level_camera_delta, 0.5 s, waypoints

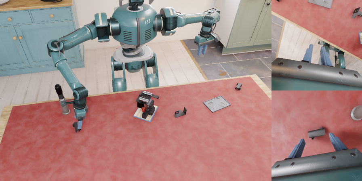R -346 974 803, -24 97 -10, -39 0 92, 78. L 401 756 1166, 0 100 0, -91 0 -42, 24. Base. Camera 1029, -1 68 74, 100 1 0

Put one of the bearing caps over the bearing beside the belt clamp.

R491531499500501500494 L500500500
